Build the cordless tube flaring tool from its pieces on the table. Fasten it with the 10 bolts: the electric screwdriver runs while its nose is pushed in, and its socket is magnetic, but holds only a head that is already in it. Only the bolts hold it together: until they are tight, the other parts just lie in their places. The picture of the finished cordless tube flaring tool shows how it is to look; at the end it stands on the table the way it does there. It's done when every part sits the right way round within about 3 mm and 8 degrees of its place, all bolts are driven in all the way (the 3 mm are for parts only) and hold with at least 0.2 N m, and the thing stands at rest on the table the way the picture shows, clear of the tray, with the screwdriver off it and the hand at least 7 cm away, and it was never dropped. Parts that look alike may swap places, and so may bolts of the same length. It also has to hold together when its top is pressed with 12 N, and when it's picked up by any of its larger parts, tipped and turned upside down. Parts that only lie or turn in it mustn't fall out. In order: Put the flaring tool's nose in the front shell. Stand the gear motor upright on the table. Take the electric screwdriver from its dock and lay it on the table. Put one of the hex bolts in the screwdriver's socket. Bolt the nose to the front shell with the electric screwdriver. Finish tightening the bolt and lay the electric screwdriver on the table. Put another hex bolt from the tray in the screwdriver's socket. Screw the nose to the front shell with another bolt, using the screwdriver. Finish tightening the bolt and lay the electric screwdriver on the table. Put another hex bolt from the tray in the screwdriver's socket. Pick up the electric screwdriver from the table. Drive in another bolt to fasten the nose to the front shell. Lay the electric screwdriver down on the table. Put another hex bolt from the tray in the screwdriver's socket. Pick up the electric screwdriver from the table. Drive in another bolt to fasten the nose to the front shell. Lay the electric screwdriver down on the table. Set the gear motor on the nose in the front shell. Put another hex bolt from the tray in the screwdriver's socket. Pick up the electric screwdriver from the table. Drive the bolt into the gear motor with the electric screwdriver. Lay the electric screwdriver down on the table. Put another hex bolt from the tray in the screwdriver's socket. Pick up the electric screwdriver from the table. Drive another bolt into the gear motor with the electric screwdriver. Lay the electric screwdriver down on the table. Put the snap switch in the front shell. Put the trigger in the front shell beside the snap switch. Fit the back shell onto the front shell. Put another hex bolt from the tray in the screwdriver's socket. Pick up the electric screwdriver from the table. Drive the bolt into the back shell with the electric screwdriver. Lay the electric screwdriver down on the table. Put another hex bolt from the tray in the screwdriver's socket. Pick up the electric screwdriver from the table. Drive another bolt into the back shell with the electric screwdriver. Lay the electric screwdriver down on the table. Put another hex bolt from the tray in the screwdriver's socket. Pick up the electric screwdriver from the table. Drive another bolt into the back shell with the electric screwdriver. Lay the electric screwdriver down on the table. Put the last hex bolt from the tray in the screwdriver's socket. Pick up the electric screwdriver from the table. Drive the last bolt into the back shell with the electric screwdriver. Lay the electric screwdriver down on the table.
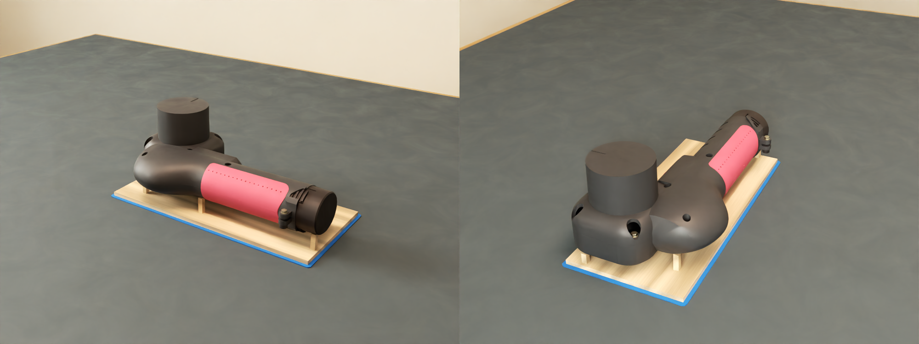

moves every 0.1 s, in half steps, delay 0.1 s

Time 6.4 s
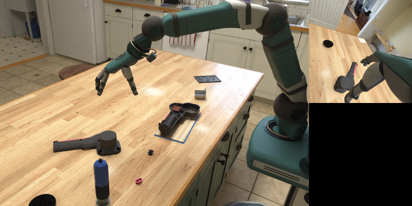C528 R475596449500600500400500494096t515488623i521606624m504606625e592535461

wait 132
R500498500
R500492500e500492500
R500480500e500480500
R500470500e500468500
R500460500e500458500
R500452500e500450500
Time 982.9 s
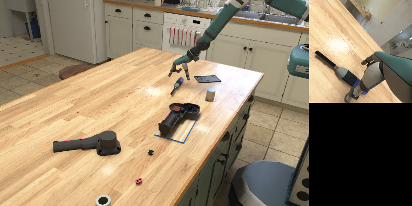C528 R542646608500600500407500537070t515488623i516603625m506543576e620523581

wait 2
R502496498
R511480493
R522464484t500505501i500494501
R541464468498502502500t500511501i500487501
R563476451494504501500t500514501i500488500
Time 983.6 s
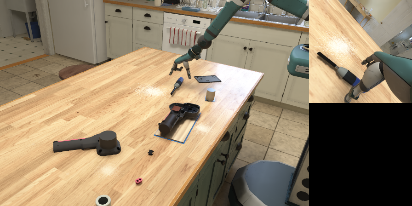C528 R545641606499600500407499536066t515491624i515600626m506543574e623516580

R574488440492506503500t500513500i500493499
R578496437492506503500t500505501i500501500
R582498439492506503500t500517500i500486500m500500498
R585498443492506503500t501527498i501473498m500500497
R589498446490508501500t502535494i503465494m500500497
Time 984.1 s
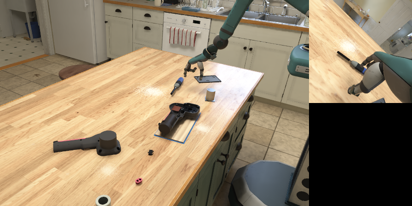C528 R565638591496600494409499541038t515511625i515583626m506543573e628505574

R589498450490508501500t500490500i500510500m500500502
R576502459494506501500m500500502
R559506467496502502500t499476502m500500502
R538510475
R524514482
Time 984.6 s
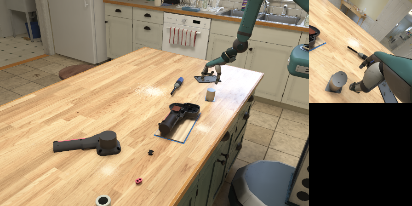C528 R583638581493599488411499546040t515509625i516585626m506543574e631501572

hold
R502504496
hold
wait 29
R500500496500498500500
R495500484502492498500
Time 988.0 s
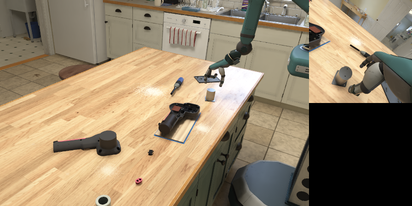C528 R586640578493599488411500545044t515506624i516587626m506543574e630502571

R491504469504486498500
R487516463504484498500
R487528465504484498500
R492538477
R497538488
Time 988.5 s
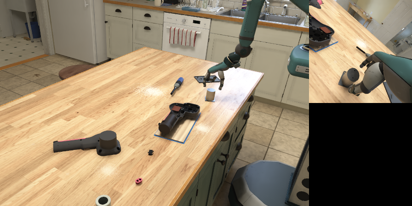C528 R584643572496599490406500535044t515506624i516587626m506543574e627504567

R498528496
R500514498500500500500
hold
hold
R500500500t500505500i500496500
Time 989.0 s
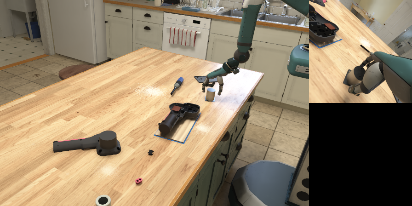C528 R584649570496599490406500534044t515506624i516587626m506543574e623510567

hold
Ri500496500
Rt500504500i500496500
Ri500496500
Rt500503500i500496500
Rt500503500i500495500
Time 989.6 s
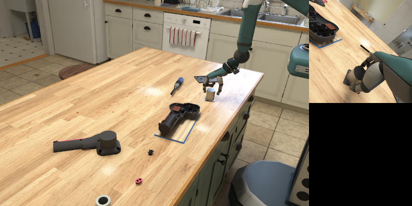C528 R584649570496599490406500534033t515513624i516580626m506543574e623510567

Rt500504500i500495500
Rt500504500i499495500
Rt500504500i499500500
Rt500504500
Rt500504500
Rt500504500
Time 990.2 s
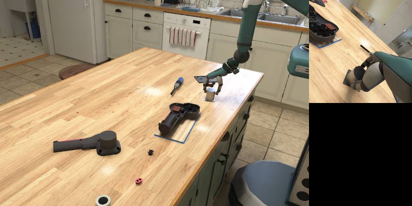C528 R584649570496599490406500534026t515519624i515578626m506543574e623510567

R500500500t500504500
Rt500503499i501494499
Rt500510498i501487498m500500498
Rt501516496i502481496m500500497
Rt501518496i502481496m500500497
Ri502481496m500500497
Rm500500497
Rt502518496m500500497
Rm500500497
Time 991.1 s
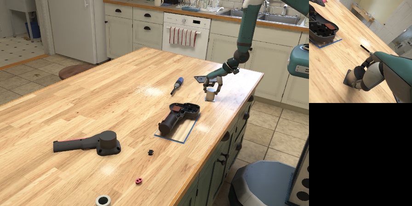C528 R583649570496599490406500534023t515522624i515576625m506543569e623510567

Rm500500497
Rm500500497
Rm500500497
R500500500498502500500m500501498
R500498500496508502500m500501498
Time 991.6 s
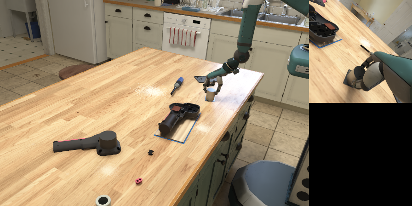C528 R583649570496599490406500534023t515522624i515576625m506544564e623510567

R502498502491514505500m500501499
R502500502489518507500
R502500504487520507500
R500498504485520507500
R500498504487518507500
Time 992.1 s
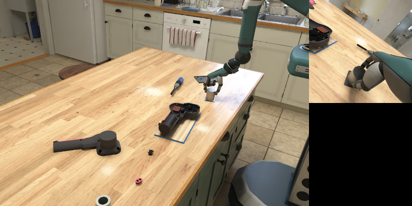C528 R583649570490598482411499546023t514522624i515576625m506545563e622511568

R502498504490514505500
R502498502494510503500
hold
hold
hold
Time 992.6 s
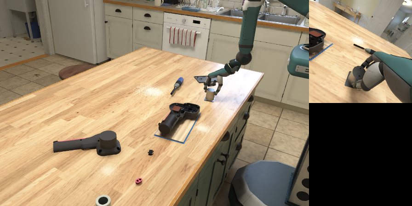C528 R583649570485596477416500554023t515522624i515576625m506545563e622512569

hold
hold
Rt503519496
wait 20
Rt503519495
hold
hold
hold
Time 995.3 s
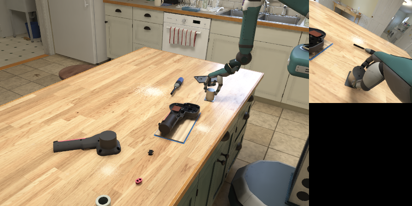C528 R583649570485596477416500554023t515522624i515576625m506545563e622512569

hold
hold
hold
hold
hold
hold
hold
hold
hold
hold
hold
hold
hold
hold
hold
hold
R500498500
hold
hold
Ri502482497
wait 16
R500496500t503520495i502480496
R500486500t503521494
R500476498i503479495
R500478498i503479495
R502484500
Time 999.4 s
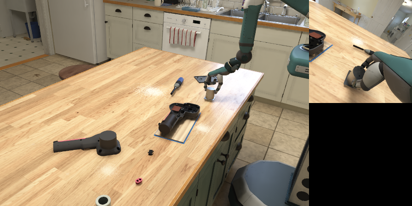C528 R583647570485596477416500554023t516522624i515576626m506545563e623510568

R502490500
hold
hold
hold
R500494500
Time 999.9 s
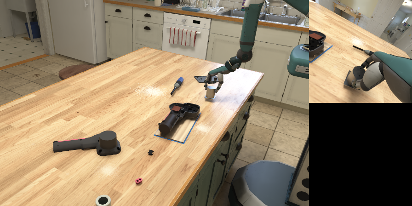C528 R583646570485596477416500554023t516522624i515576625m506545563e624508568

R500480502
R496460502t502521494
R489436493500498500500
R482420480500494500500
R467432461500488500500
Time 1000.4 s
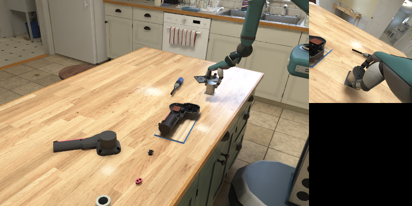C528 R581635569485596477415500553023t516522624i515576625m506545563e631499566

R455460442500484500500t501521495
R442482429500482500500
R439492424500480500500
R443492423500482500500
R447492423500482502500
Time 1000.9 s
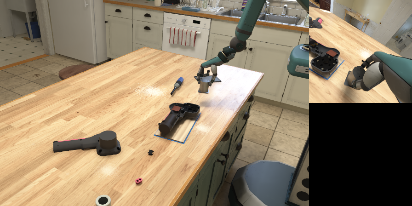C528 R569631554490596475408500540023t515522624i515576625m506545563e632497558

R449492421498484502500
R449494419498484502500
R449494419500484502500t503521494
R451498421500484500500
R460508436500488500500
